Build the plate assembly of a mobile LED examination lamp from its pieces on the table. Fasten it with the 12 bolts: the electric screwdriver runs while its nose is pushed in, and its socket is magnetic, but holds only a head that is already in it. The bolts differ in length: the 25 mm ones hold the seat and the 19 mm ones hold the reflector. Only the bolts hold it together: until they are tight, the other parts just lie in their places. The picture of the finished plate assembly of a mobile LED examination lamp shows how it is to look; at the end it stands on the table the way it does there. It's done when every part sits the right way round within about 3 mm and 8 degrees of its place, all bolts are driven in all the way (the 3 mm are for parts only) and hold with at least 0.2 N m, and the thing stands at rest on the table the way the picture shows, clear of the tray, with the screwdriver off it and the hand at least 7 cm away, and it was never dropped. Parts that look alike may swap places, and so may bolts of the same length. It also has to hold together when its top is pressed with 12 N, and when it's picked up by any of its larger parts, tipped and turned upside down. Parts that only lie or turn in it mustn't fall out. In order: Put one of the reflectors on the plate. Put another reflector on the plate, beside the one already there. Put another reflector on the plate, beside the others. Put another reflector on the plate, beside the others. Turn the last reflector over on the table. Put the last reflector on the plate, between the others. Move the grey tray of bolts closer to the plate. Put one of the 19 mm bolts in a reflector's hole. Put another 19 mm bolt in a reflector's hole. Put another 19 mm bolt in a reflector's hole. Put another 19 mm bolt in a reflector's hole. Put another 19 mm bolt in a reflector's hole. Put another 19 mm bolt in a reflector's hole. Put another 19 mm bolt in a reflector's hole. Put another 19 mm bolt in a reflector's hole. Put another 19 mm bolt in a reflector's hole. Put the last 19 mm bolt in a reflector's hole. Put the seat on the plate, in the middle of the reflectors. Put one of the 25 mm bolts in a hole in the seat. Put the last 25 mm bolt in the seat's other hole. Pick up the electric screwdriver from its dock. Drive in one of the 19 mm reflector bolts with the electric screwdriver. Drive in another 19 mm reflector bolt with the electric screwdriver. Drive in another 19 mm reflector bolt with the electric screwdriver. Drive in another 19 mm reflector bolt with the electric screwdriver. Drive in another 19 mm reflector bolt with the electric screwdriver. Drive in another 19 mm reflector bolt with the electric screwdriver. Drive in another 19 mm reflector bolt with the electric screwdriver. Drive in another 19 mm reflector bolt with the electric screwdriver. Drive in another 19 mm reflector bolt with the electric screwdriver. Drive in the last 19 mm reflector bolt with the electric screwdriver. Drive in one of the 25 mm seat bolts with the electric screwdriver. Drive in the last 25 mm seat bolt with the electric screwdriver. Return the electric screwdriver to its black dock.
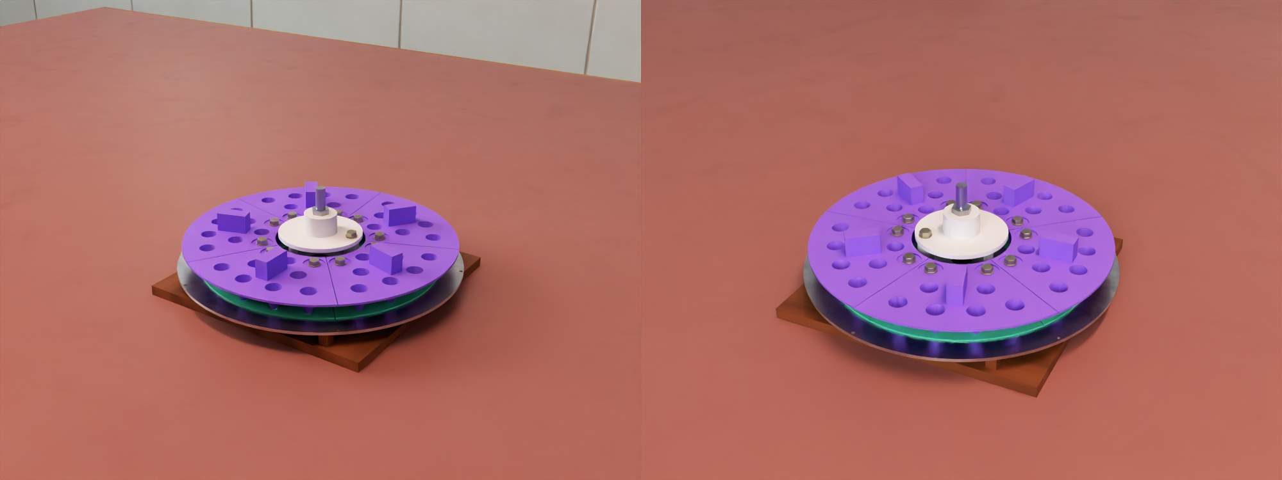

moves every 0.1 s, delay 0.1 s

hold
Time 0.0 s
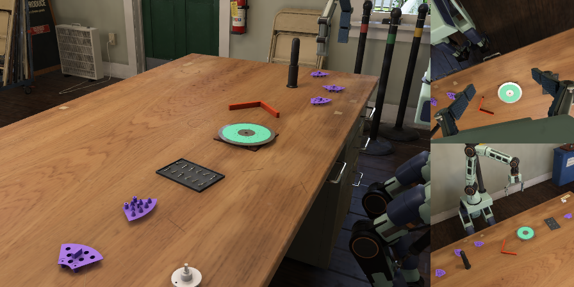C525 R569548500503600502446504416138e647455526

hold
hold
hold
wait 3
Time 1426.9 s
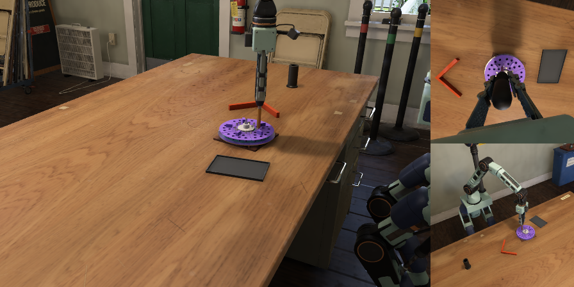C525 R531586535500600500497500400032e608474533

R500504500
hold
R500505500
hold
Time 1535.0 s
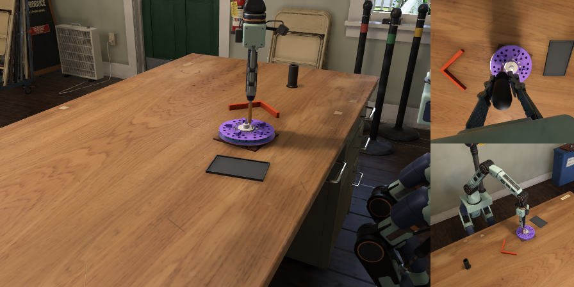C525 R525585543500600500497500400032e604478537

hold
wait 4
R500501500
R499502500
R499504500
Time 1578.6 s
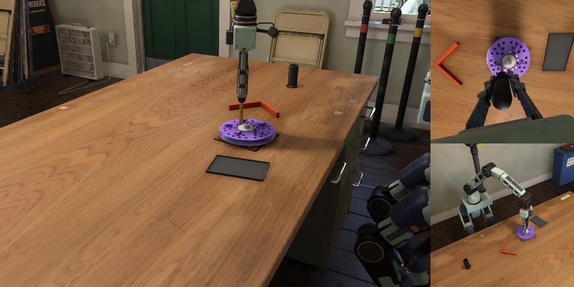C525 R518586542499600501497501400032e600483536

hold
hold
R501505500
hold
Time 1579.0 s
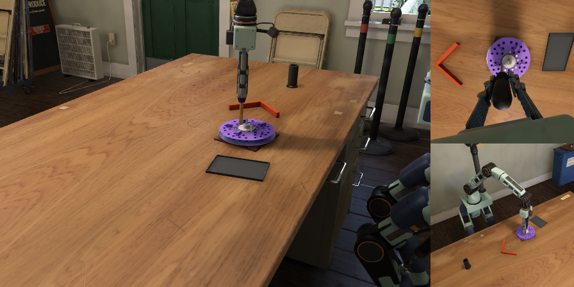C525 R519587542499600501497501400032e600483537

hold
R500504500
hold
hold
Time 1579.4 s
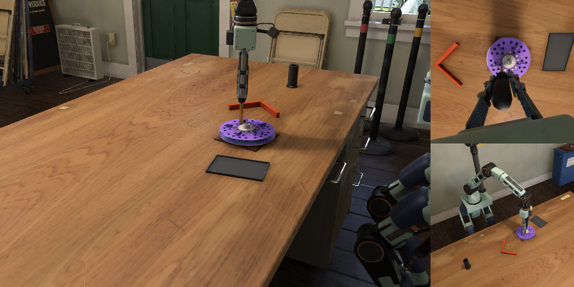C525 R518587542499600501497501400032e600483537

R501504500
hold
R500504500
hold
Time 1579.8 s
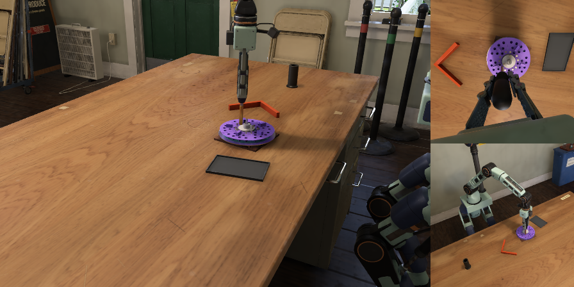C525 R519587542499600501497501400032e600483537

R500505500
hold
hold
hold
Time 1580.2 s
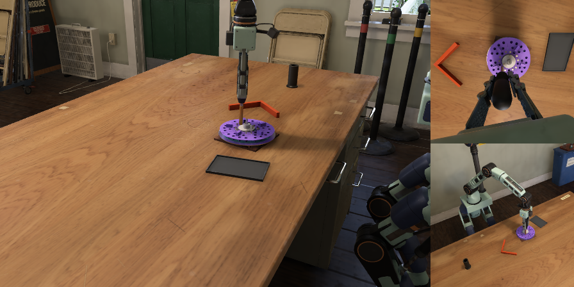C525 R518587542500600501497501400032e599483537

hold
hold
hold
hold
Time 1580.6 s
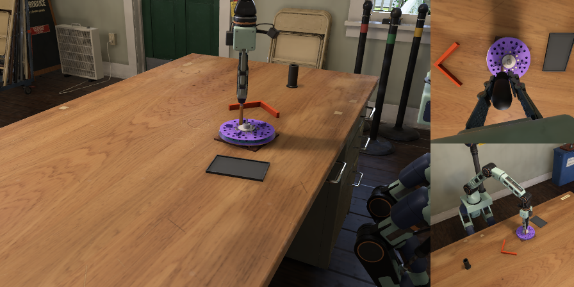C525 R518587542500600501497501400032e599483537

hold
R501504500
hold
R501504500
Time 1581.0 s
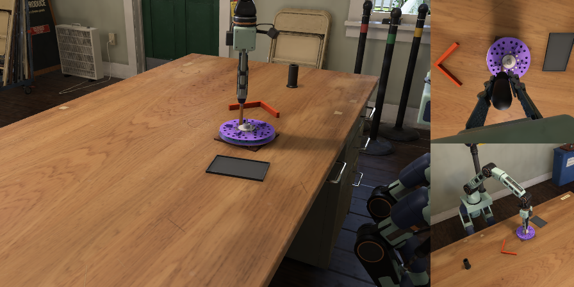C525 R519587542499600501497501400032e600483537

hold
hold
R501504500
hold
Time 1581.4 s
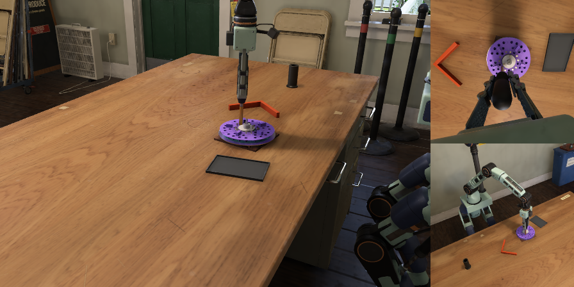C525 R518587542499600501498501400032e600483537

hold
R501503500
R501500500
R501499500
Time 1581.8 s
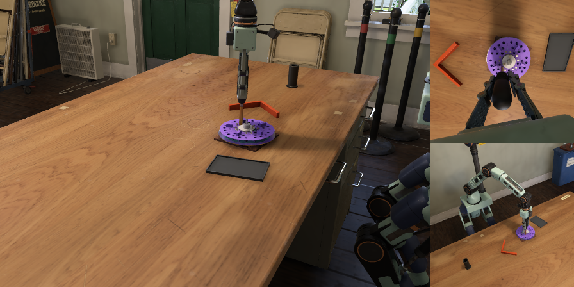C525 R519587542499600501497501400032e600482537

hold
hold
hold
hold
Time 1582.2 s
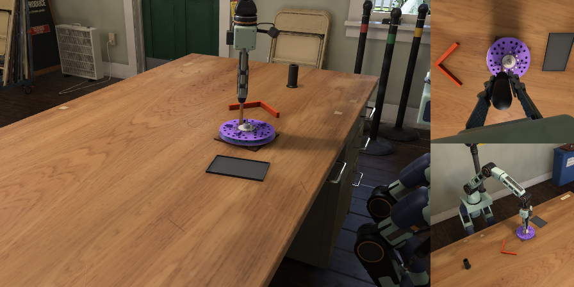C525 R519587542499600501497501400032e600482537

hold
hold
hold
hold
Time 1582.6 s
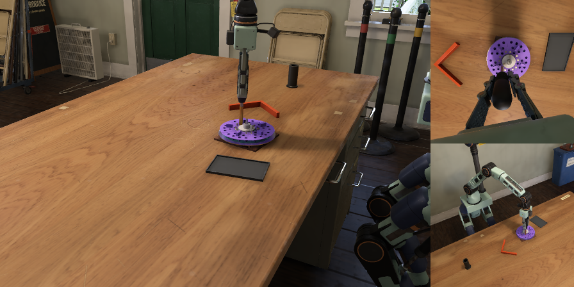C525 R519587542499600501497501400032e600482537

hold
hold
hold
hold
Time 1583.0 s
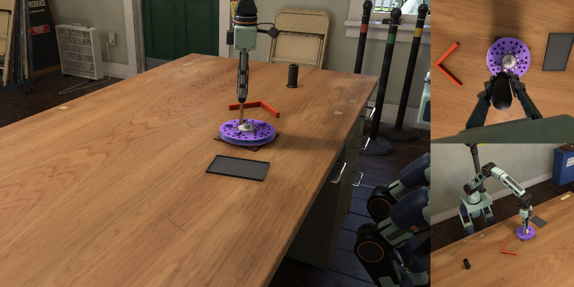C525 R519587542499600501497501400032e600482537

hold
hold
hold
hold
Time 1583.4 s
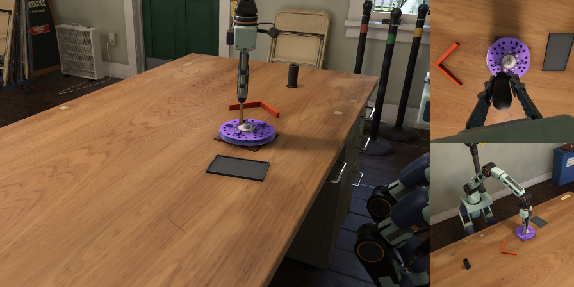C525 R519587542499600501497501400032e600482537

hold
hold
hold
hold
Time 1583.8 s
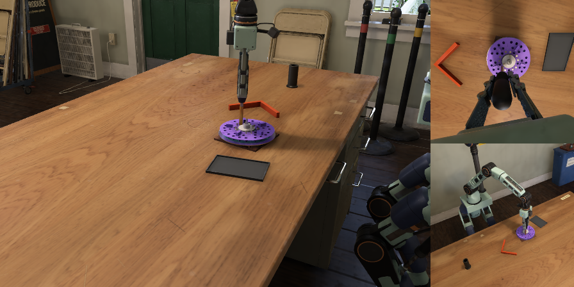C525 R519587542499600501497501400032e600482537

hold
hold
hold
hold
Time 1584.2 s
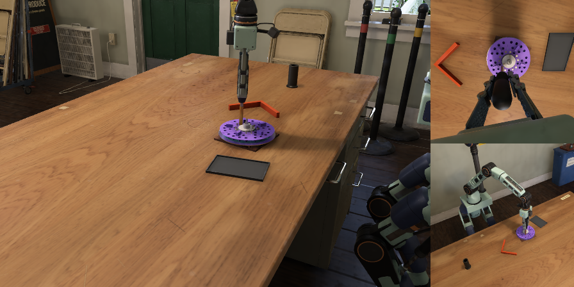C525 R519587542499600501497501400032e600482537

hold
hold
hold
hold
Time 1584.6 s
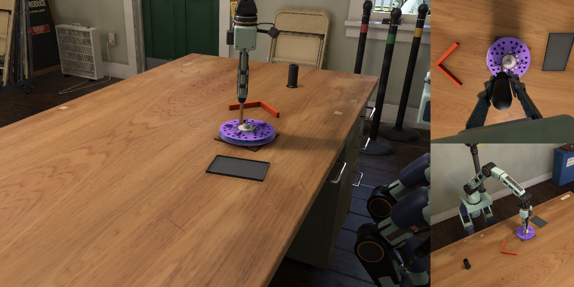C525 R519587542499600501497501400032e600482537

hold
hold
hold
hold
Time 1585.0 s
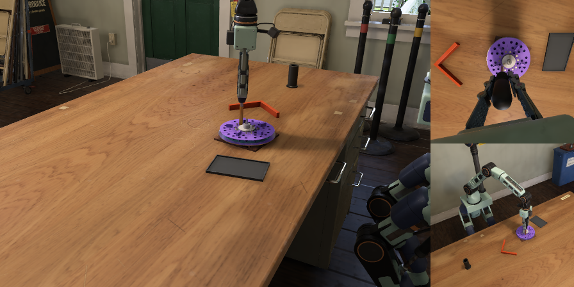C525 R519587542499600501497501400032e600482537

hold
hold
hold
hold
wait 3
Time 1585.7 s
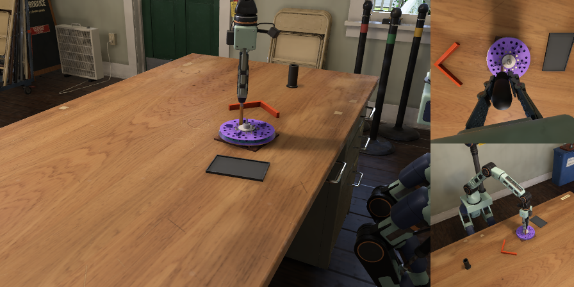C525 R519587542499600501497501400032e600482537

hold
hold
hold
hold
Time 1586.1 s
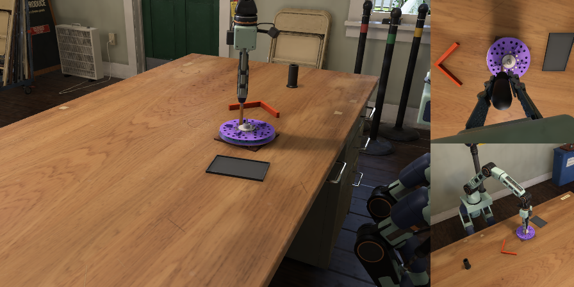C525 R519587542499600501497501400032e600482537

hold
hold
hold
hold
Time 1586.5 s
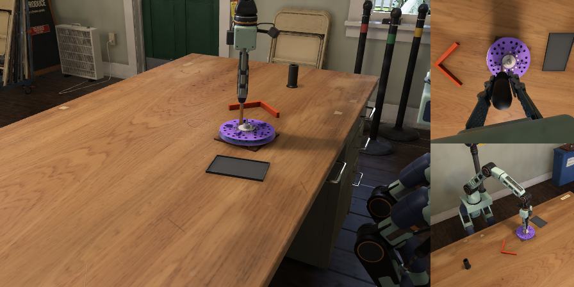C525 R519587542499600501497501400032e600482537

hold
hold
hold
hold
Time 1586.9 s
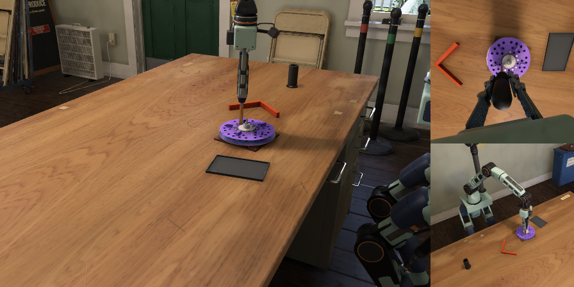C525 R519587542499600501497501400032e600482537

hold
hold
hold
hold
hold
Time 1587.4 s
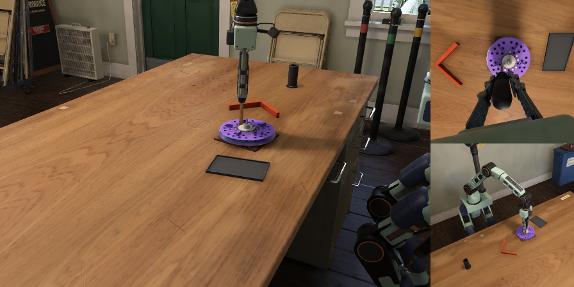C525 R519587542499600501497501400032e600482537

hold
hold
hold
hold
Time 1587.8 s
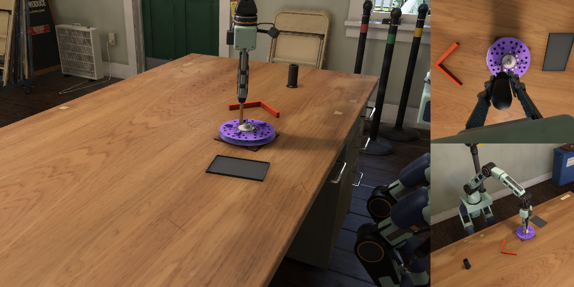C525 R519587542499600501497501400032e600482537

hold
hold
hold
hold
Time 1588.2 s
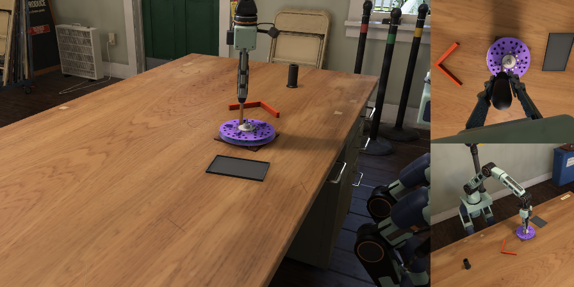C525 R519587542499600501497501400032e600482537

hold
hold
hold
hold
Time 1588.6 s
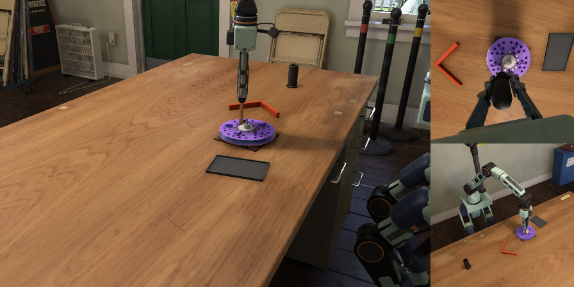C525 R519587542499600501497501400032e600482537

hold
hold
hold
hold
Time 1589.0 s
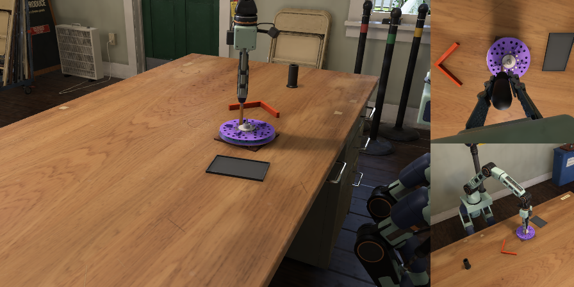C525 R519587542499600501497501400032e600482537

hold
hold
hold
hold
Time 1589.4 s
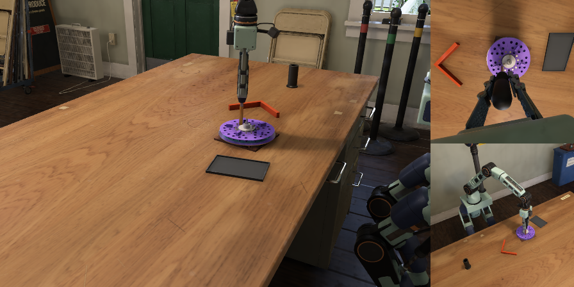C525 R519587542499600501497501400032e600482537

hold
hold
hold
hold
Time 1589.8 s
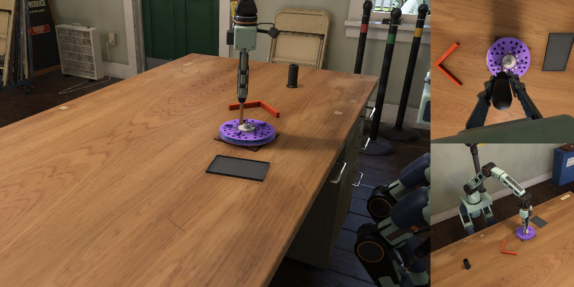C525 R519587542499600501497501400032e600482537

hold
hold
hold
hold
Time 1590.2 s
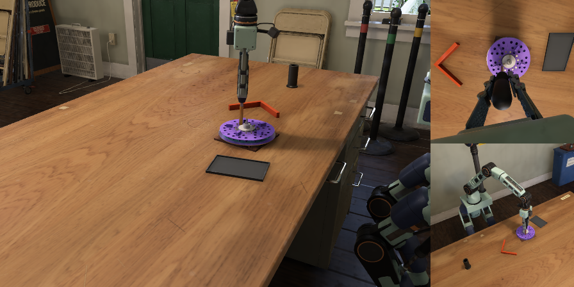C525 R519587542499600501497501400032e600482537

hold
hold
hold
hold
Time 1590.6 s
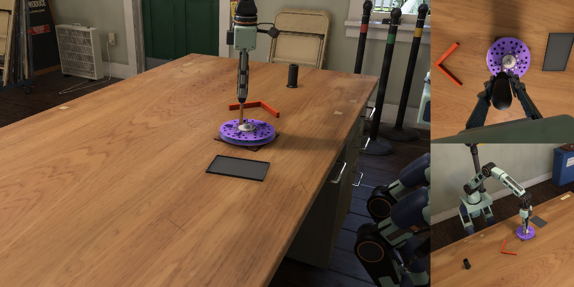C525 R519587542499600501497501400032e600482537

hold
hold
hold
hold
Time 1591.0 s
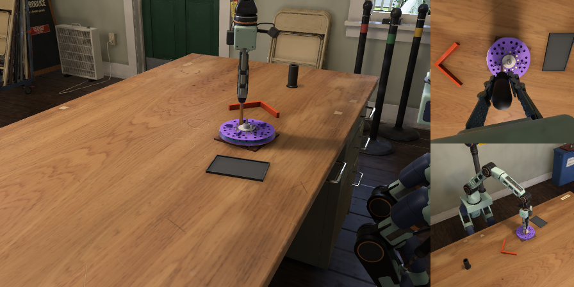C525 R519587542499600501497501400032e600482537

hold
hold
hold
hold
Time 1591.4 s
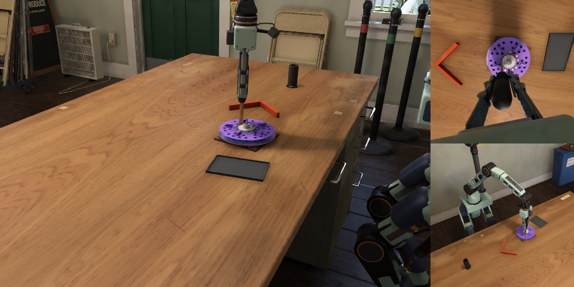C525 R519587542499600501497501400032e600482537

hold
hold
hold
hold
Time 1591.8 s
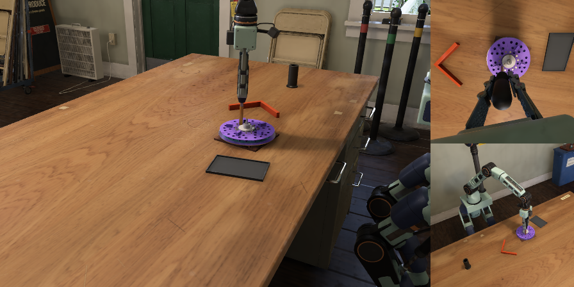C525 R519587542499600501497501400032e600482537

hold
hold
hold
hold
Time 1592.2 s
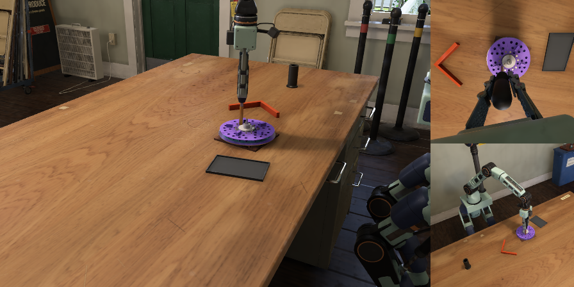C525 R519587542499600501497501400032e600482537

hold
hold
hold
hold
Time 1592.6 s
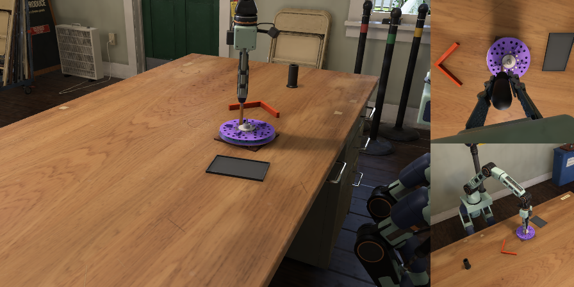C525 R519587542499600501497501400032e600482537

hold
hold
hold
hold
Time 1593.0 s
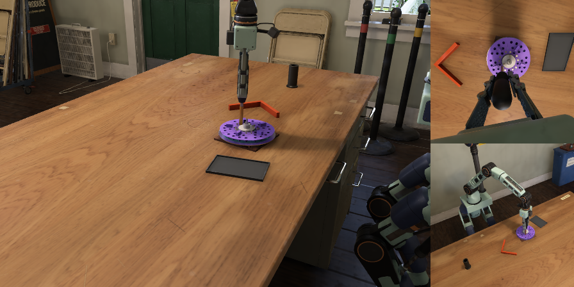C525 R519587542499600501497501400032e600482537

hold
hold
hold
hold
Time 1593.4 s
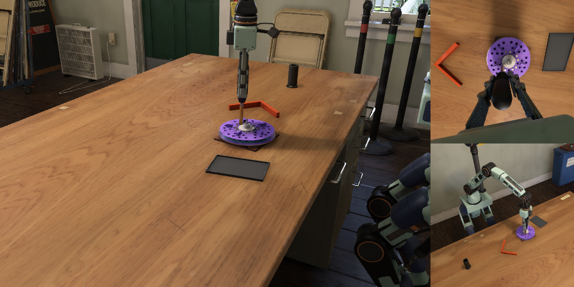C525 R519587542499600501497501400032e600482537

hold
hold
hold
hold
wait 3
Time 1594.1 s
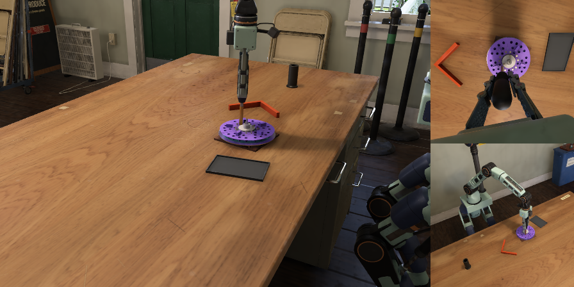C525 R519587542499600501497501400032e600482537

hold
hold
hold
hold
hold
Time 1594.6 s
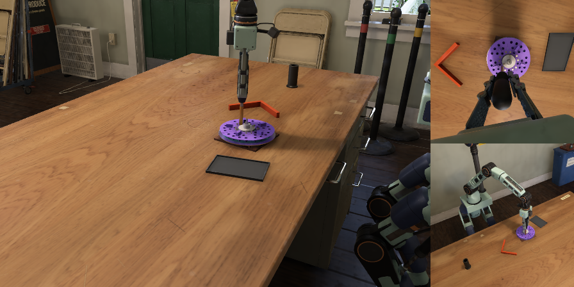C525 R519587542499600501497501400032e600482537

hold
hold
hold
hold
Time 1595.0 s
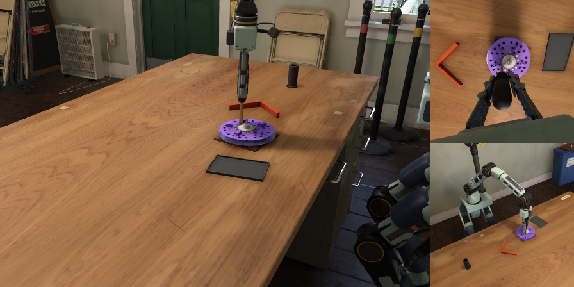C525 R519587542499600501497501400032e600482537

hold
hold
hold
hold
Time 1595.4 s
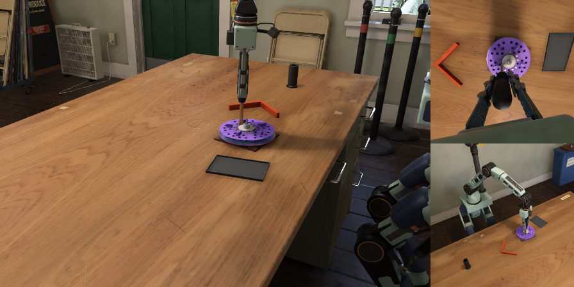C525 R519587542499600501497501400032e600482537

hold
hold
hold
hold
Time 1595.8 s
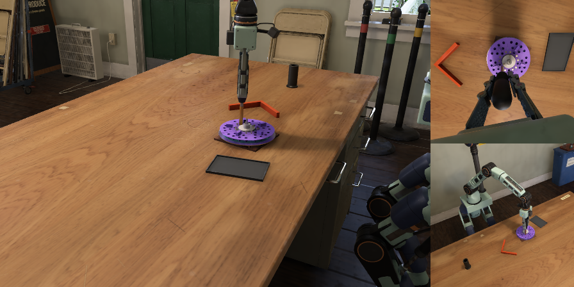C525 R519587542499600501497501400032e600482537

hold
hold
hold
hold
